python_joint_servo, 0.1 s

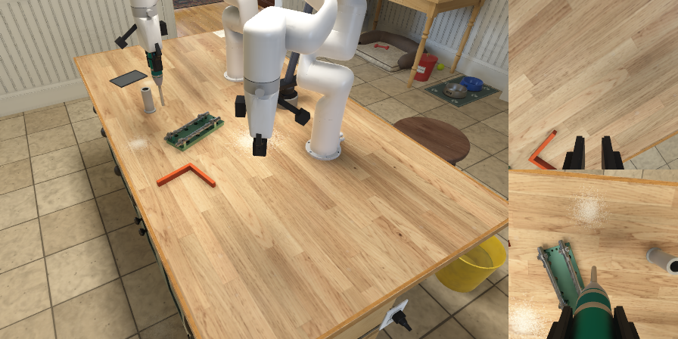R joints 12 8 21 101 -2 71 28, 501 -58 275, 0 2 -100, 9 -100 -2, 37. L joints -32 -15 6 125 2 69 118, 424 499 269, 0 -1 -100, 57 82 0, 15. Camera 769 1074 771, -38 -65 -66, -87 50 0
right.servo_j([0.210, 0.136, 0.361, 1.755, -0.037, 1.244, 0.492])
right.gripper.move(0.037)
left.servo_j([-0.555, -0.259, 0.106, 2.188, 0.033, 1.209, 2.065])
left.gripper.move(0.015)

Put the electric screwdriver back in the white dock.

right.servo_j([0.159, 0.068, 0.318, 1.803, -0.014, 1.266, 0.471])
right.gripper.move(0.000)
